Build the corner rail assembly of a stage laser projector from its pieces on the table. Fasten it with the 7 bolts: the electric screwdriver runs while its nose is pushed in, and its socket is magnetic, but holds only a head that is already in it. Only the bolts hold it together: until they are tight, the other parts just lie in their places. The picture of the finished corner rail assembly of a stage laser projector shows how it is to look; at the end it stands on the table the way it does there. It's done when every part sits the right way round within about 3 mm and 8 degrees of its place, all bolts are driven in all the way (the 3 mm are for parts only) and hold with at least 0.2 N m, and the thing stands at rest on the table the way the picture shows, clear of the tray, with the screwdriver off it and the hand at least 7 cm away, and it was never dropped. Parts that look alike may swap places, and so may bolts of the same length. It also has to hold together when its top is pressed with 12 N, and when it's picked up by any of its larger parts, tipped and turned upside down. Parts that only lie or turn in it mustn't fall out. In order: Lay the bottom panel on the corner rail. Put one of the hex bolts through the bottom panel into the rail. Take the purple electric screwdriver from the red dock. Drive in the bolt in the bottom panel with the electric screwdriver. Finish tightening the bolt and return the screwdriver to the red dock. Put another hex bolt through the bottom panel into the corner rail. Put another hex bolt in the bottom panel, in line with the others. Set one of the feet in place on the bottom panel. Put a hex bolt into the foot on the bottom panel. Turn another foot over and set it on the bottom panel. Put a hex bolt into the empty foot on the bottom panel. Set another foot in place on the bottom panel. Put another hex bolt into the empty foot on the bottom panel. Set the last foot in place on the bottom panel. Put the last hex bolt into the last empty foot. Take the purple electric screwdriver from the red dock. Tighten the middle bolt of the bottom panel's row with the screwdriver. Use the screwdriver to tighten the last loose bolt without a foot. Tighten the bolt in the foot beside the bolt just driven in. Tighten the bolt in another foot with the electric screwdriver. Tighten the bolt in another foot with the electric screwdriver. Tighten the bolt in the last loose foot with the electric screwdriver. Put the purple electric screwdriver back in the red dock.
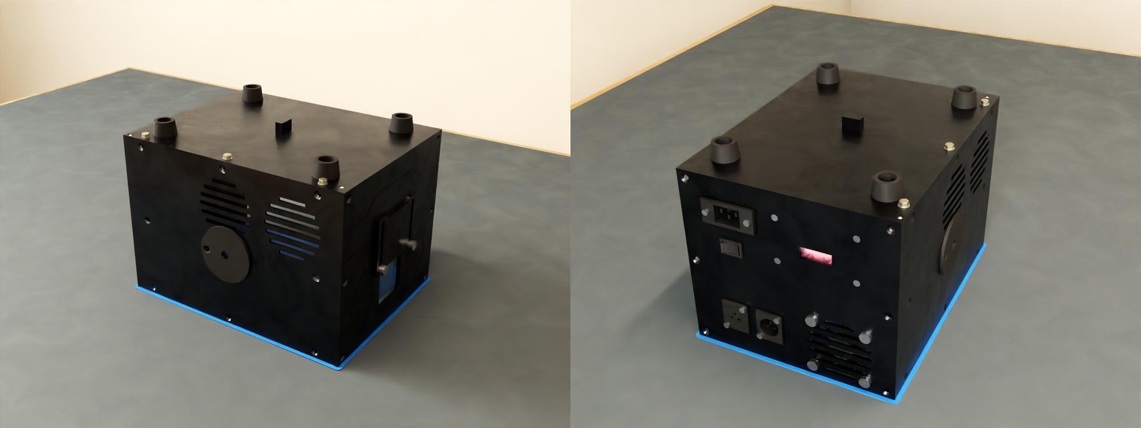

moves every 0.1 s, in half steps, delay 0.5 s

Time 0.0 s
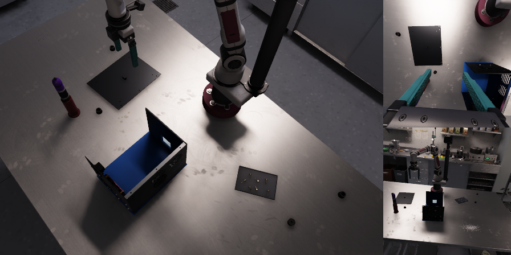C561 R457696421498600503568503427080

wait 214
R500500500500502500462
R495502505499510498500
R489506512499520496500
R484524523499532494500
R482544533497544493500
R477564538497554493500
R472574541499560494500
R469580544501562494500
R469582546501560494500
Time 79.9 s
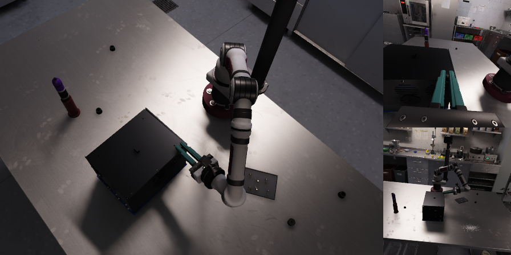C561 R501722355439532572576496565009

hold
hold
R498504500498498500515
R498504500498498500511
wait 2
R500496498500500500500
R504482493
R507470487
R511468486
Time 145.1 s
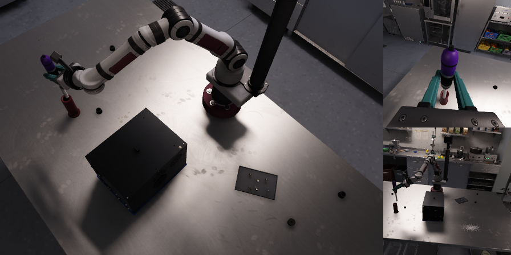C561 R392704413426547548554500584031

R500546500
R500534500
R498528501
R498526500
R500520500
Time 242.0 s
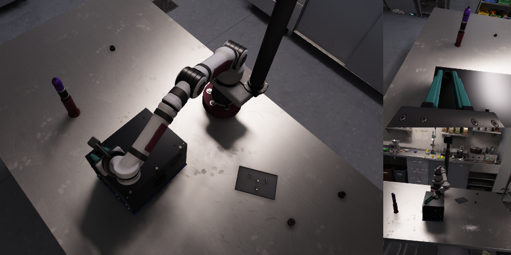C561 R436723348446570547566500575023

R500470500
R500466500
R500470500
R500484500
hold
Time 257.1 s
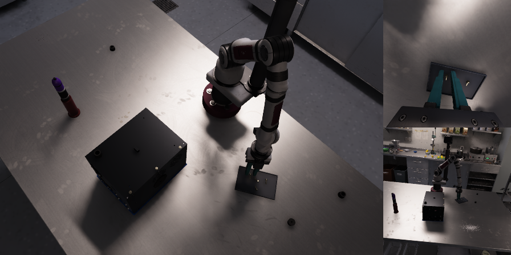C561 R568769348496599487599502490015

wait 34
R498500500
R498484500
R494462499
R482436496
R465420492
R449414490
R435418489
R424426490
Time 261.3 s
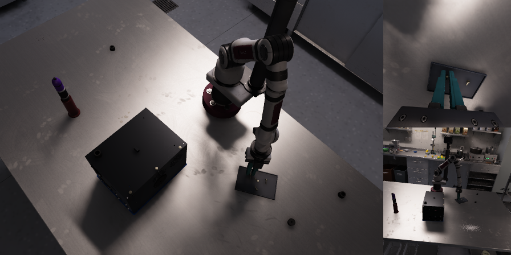C561 R568767348497599487599502490009

R416432490501500502500
R413438488506496501500
R411444485512492501500
R411448485518488502500
R411450487522486503500
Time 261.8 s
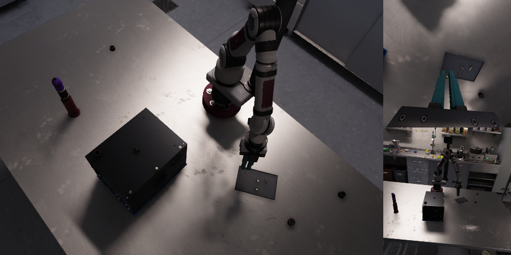C561 R556747346498599486600501490009

R410454489528482503500
R408456489530480503500
R410462491534478504500
R411468493536476504500
R413474496537474507500
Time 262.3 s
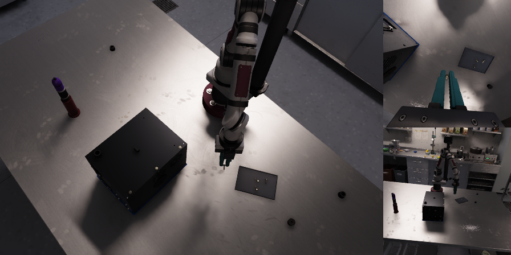C561 R536733343499600494600501496009

R412478498537472509500
R409480501538470511500
R409478503540470514500
R412480506539472515500
R414484506539472517500
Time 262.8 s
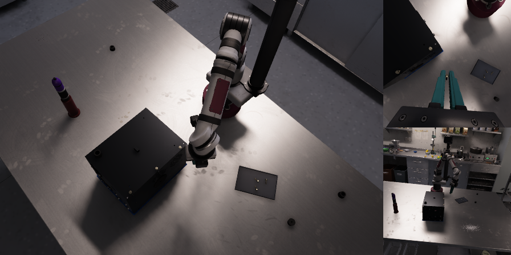C561 R511721340496597524599500516009

R409484509542468520500
R403482512543466525500
R395482516543466529500
R393482520542464530500
R396490521540466530500
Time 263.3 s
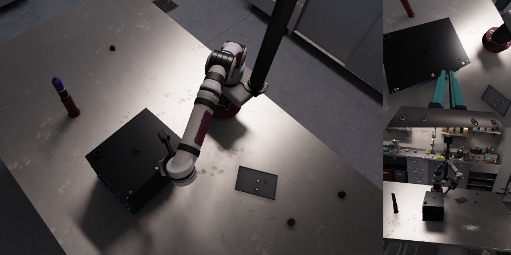C561 R488715341478583551592500540009

R408500517534468529500
R433508513524476522500
R461512509513484515500
R483508504506492508500
hold
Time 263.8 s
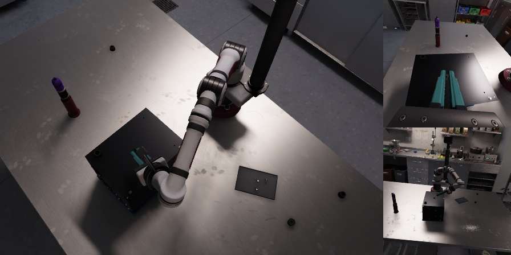C561 R465710344449556565578499562009

hold
hold
hold
hold
hold
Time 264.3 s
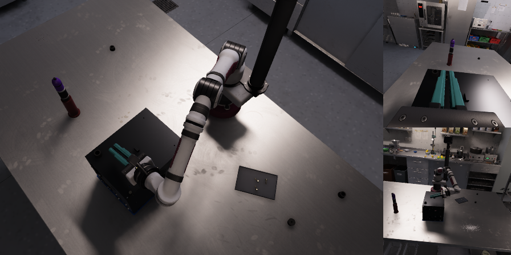C561 R450712347430533563566498575009

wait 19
R498500500
R485502501
R469506503
R456508504
R448510502500498502500
R451512501
R456516502
R471520501
R485522501
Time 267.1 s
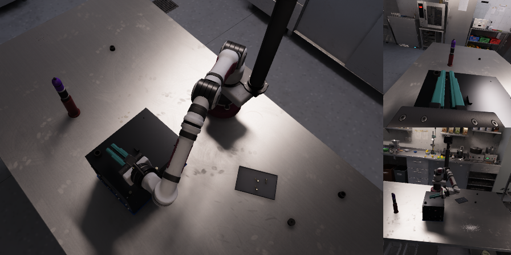C561 R447712347430533563566498575009

R495516497
R499512498
hold
hold
R500504500
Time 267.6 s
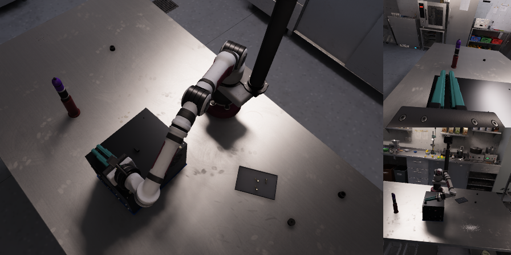C561 R436716348430533563566498575009

hold
hold
hold
hold
R502504499
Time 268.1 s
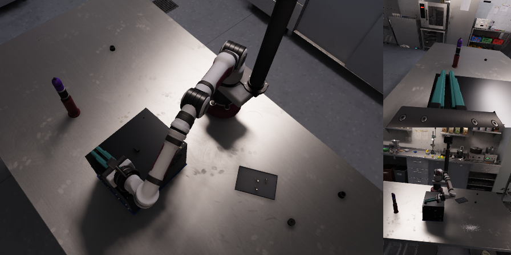C561 R436718348429532563566499575009

R502502499
R504502499
R507502497
R509502498
hold
R501500502
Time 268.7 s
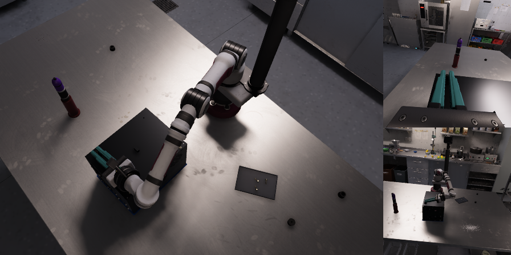C561 R436718348429532563566499575009

R497500505
R497500505
R497500503
R496500501
R499500498
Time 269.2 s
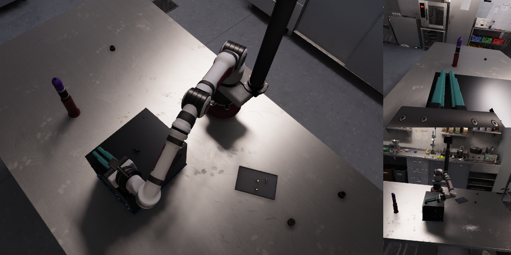C561 R437718347429533562566499575009

R501500496
R503500497500500502500
hold
hold
hold
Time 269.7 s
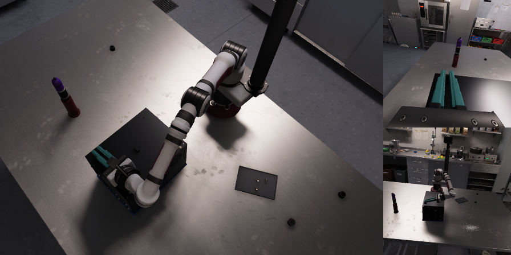C561 R436718348429533563566499575009

hold
hold
hold
R500500500500500500523
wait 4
R498506501
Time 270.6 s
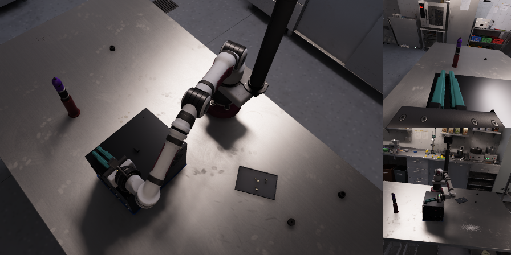C561 R436718348429533563566499575009

R495510503
R497508503
hold
hold
hold
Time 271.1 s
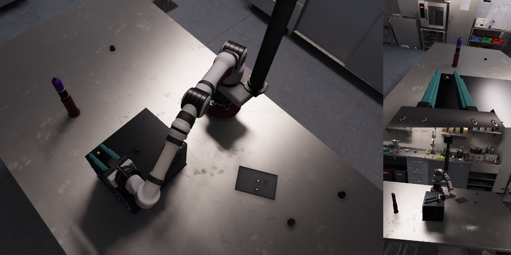C561 R436719348429533563566499575032

hold
hold
hold
hold
hold
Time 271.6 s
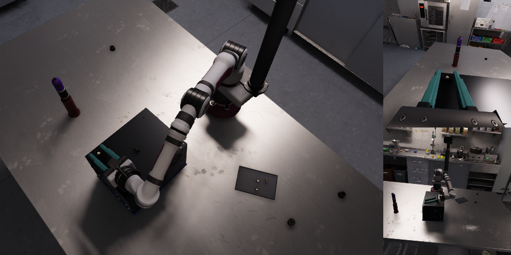C561 R436720348429532563566499575032

hold
hold
hold
hold
hold
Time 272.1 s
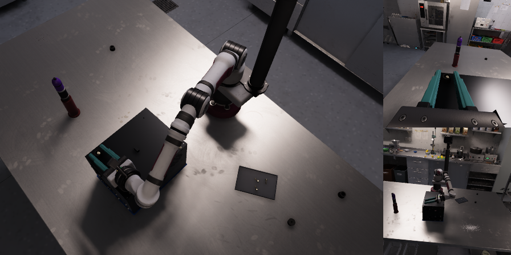C561 R436720348429533563566499575032

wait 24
R500500500500500500469
hold
hold
hold
hold
hold
R498500500
R497500497
R497500495
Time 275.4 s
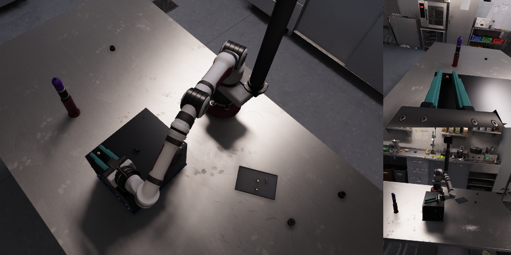C561 R436720348429533563566499575021

R499500496
R502500499
R504500499
R503500503
hold
